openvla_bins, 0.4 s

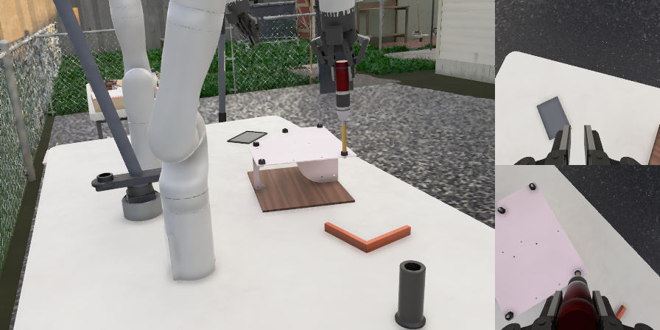R 220 -221 1145, 18 82 54, 91 6 -40, 32. L 19 -439 1697, 41 76 50, 56 23 -80, 14. Camera 510, -6 -95 -32

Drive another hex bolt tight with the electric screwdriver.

125 109 151 132 152 148 66 128 128 128 128 128 128 42
